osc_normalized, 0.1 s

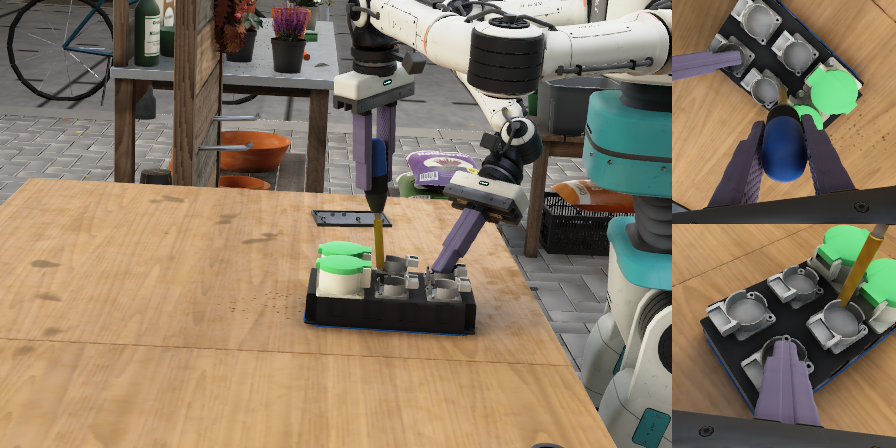R 348 118 827, 42 57 -70, 80 -60 0, 0. L 461 156 973, -5 -14 -99, 58 81 -14, 36. Base. Camera 337 1789 1363, 10 -96 -27, -99 -12 6

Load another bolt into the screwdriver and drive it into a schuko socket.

[0.000, 0.000, 0.000, 0.000, 0.000, 0.000, 1.00, 0.000, 0.000, 0.000, 0.000, 0.000, 0.000, 0.59, 0.000, 0.000, 0.000]
